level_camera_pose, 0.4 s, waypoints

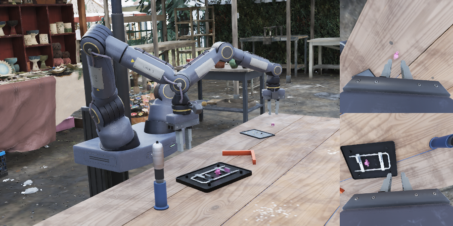R 26 440 1479, 1 100 -1, -77 0 -64, 26. L 510 511 2257, -1 100 0, 100 1 -2, 25. Base. Camera 583, -1 21 98, 100 6 0
R506610620501600499423500436026 L628628814499600500600501498025 B500500500

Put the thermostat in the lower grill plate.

L627633814500600500594500467025
